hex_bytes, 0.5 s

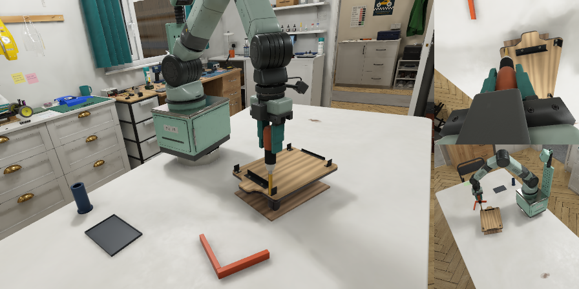R 111 282 600, 0 100 0, -56 0 83, 34. Camera 517, -3 41 91, 100 8 0

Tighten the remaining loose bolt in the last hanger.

7F98077EB800800800BEA
